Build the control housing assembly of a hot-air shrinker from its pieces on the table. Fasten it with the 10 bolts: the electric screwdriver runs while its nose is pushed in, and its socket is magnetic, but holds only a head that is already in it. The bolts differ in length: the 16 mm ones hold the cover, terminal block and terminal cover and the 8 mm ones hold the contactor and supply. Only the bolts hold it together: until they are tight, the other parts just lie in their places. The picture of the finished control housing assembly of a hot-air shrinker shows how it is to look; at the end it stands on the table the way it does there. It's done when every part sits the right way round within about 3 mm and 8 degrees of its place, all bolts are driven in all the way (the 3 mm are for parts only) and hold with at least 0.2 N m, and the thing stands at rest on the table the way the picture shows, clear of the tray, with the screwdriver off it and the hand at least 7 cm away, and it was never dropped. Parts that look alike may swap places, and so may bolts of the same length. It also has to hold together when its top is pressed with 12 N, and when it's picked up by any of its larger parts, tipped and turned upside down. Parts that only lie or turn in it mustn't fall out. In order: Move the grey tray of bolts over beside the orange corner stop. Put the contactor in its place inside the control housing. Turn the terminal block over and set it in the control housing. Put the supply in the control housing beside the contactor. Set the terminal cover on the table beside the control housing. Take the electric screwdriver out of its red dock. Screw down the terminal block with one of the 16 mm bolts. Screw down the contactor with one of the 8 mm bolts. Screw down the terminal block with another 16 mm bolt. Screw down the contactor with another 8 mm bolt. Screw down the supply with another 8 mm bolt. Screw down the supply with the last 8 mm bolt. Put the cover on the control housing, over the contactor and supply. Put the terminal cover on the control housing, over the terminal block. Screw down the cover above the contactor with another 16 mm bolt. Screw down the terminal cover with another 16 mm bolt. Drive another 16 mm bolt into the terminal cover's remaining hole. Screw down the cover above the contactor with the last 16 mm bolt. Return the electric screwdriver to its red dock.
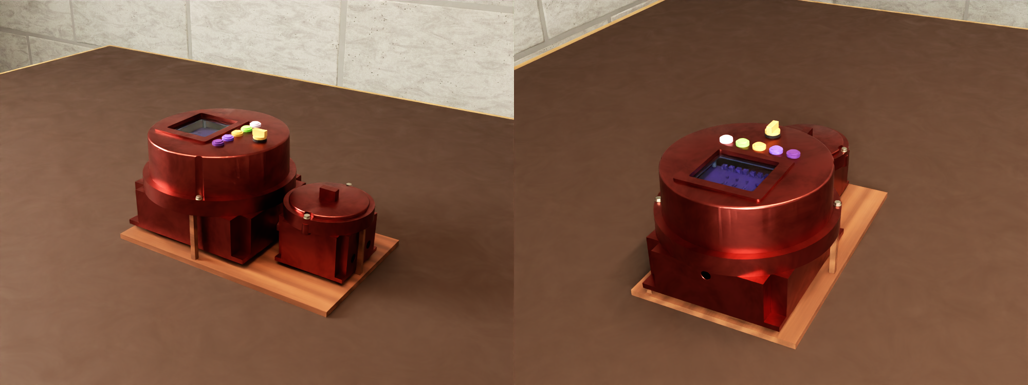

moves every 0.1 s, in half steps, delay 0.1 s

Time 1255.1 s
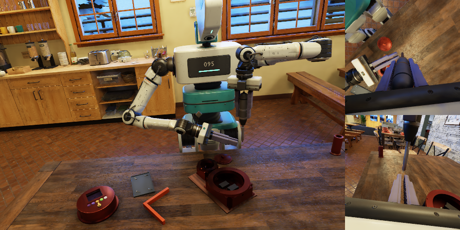C523 R561639481592527473472500404007e433619535 L567606479500600500585500447036e642543486

hold
hold
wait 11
L500496500
L498492500
L492494491
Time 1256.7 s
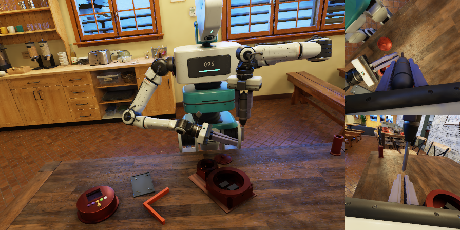C523 R561639481592527473472500404007e433619535 L567606479500600500585500447036e642543486

L484498478
L473510462
L460522448e459506475
L453532439
L448536434
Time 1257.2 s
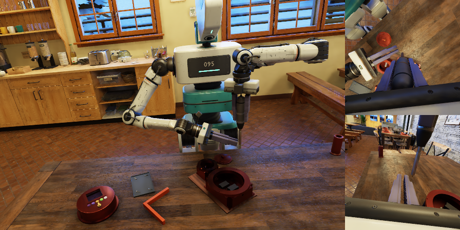C523 R561639481592527473472500404007e433619535 L560609470500600500585500447036e632545480

L447538432
L448540434
L456546445
L468554457e463524486
L481558473
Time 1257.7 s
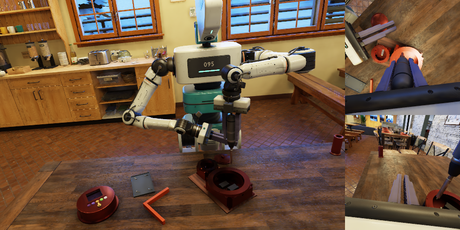C523 R561639481592527472472500404007e433619535 L547622453500600500585500447036e618552474

L492558491
L500550500
L500536500
L500524500
L498512502
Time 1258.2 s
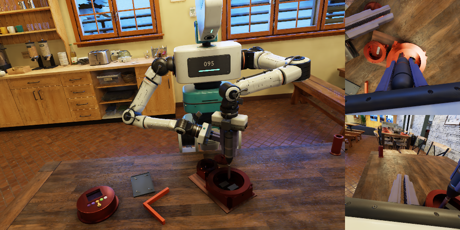C523 R561639481592527473472500404007e433618535 L545635451500600500584500447036e617558473

L500502502
L500498500
hold
hold
hold
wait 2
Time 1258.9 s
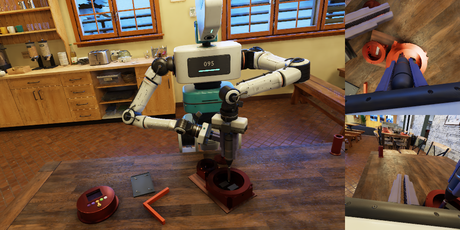C523 R561639481592527473472500404007e433618535 L545637451500600500584500447036e616559473

hold
hold
hold
hold
hold
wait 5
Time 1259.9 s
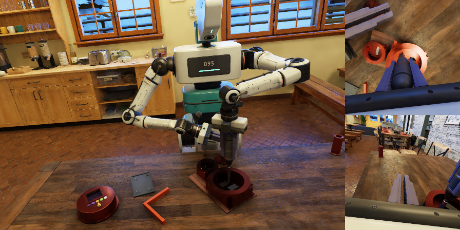C523 R561639481592527473472500404007e433618535 L545637451500600500584500447036e616559473

hold
hold
hold
hold
hold
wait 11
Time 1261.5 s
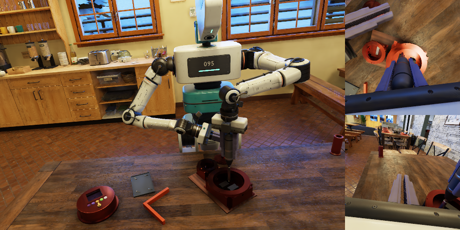C523 R561639481592527473472500404007e433618535 L545637451500600500584500447036e616559473

hold
hold
hold
hold
hold
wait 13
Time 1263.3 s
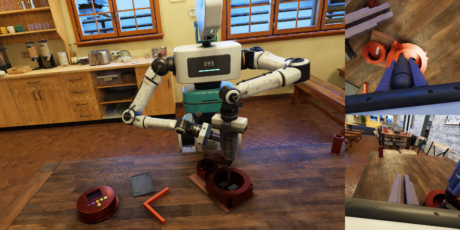C523 R561639481592527473472500404007e433618535 L545637451500600500584500447036e616559473

hold
L500500500
L498502498
L495504497
L495504497
L498504498
L500504500
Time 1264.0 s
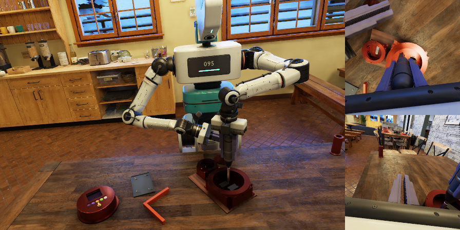C523 R561639481592527473472500404007e433618535 L544638450500600500585500447036e615560473

L500504500
L500506500
L500506500
L500506500
L500506500
